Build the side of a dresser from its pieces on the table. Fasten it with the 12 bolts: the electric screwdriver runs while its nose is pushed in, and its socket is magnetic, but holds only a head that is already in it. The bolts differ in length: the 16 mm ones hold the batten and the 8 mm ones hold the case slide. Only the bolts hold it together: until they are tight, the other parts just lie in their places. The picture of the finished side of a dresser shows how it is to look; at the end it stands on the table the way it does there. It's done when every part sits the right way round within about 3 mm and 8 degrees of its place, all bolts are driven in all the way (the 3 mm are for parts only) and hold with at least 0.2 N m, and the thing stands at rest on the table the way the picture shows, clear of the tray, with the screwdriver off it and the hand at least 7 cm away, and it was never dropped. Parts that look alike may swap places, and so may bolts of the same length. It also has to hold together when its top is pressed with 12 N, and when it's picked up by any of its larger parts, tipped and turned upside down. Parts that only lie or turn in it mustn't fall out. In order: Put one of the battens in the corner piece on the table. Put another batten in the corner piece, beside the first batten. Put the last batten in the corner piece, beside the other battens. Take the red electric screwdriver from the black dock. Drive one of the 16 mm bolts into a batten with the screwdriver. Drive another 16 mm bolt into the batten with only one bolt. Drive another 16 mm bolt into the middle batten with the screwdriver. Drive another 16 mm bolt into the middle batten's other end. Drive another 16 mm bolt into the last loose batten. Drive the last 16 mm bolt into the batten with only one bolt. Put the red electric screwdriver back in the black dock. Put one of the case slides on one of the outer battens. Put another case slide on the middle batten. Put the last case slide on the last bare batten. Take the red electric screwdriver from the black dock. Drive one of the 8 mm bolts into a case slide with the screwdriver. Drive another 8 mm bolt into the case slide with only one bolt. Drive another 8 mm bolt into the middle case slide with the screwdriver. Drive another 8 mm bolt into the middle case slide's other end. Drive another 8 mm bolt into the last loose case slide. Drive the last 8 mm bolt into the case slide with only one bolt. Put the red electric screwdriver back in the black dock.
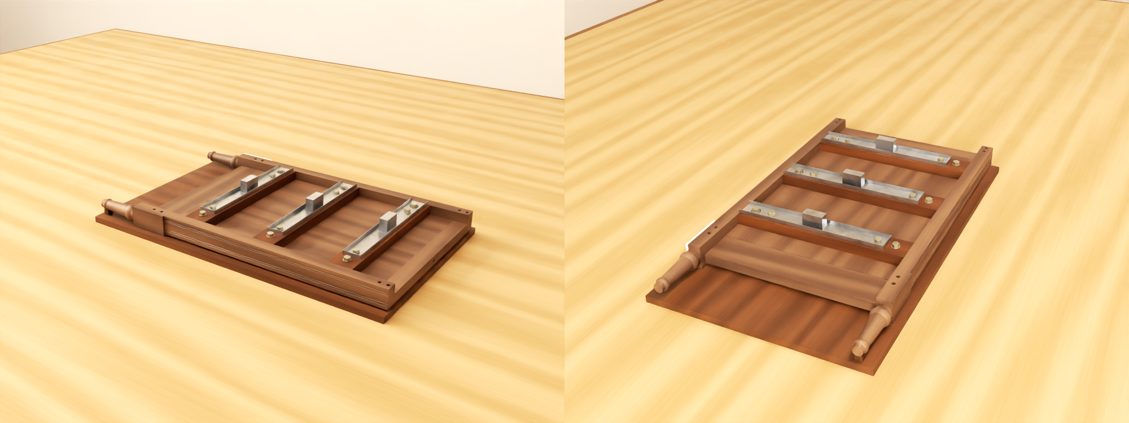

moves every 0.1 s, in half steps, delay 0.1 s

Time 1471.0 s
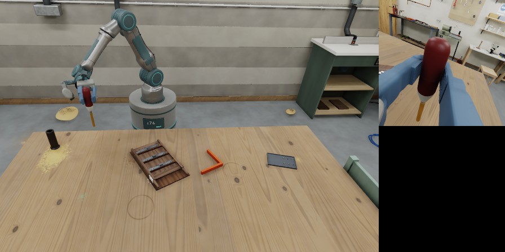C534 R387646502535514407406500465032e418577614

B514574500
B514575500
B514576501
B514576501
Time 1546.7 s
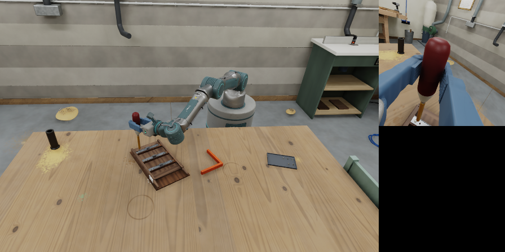C534 R435672508423515562563500578032e533647549

R499514498
R504510502
R505506503
R507502502
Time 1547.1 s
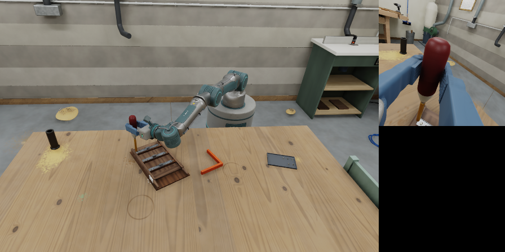C534 R433676506422514561562500578032e531655548

R509500498
R509498498
hold
R505494503
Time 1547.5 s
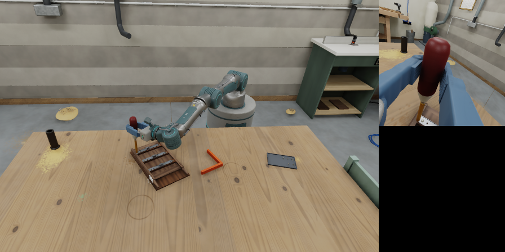C534 R433677505422514561562500578032e532658547

R507494502
hold
hold
hold
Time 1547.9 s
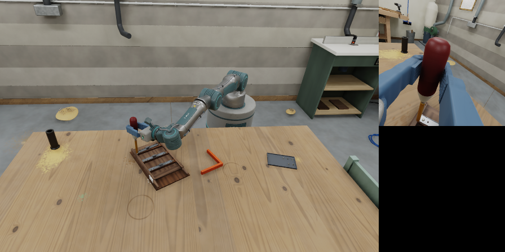C534 R434677504422514561562500579032e532660547

R503494508
R503492510
R501490512
R500484513
R502480512
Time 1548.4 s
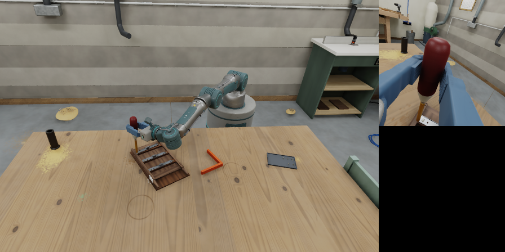C534 R433676505422514561562500579032e532656547

R503478510
R511482514
R529490523
R545494531
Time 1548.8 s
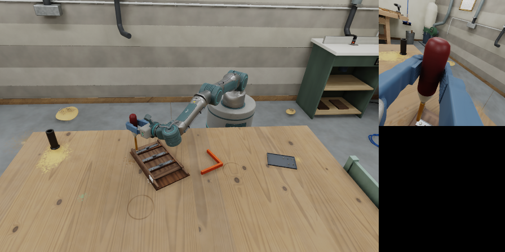C534 R434673507422514561562500579032e533645549

R551496536
R548496539
R547496537
R548496536
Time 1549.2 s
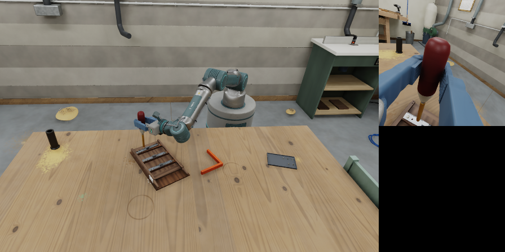C534 R444673514422514561561500579032e538628553

R549496533
R549496533
R549496533
R542500528
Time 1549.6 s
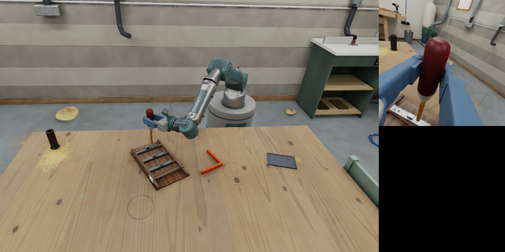C534 R453673520422514561561500579032e542620556

R524510514
R507516505
R498514501
R501506502
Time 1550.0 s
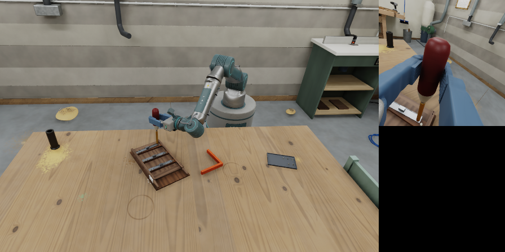C534 R458676523422514561562500578032e544617556

R504502499
R505502496
R505500493
R506500495
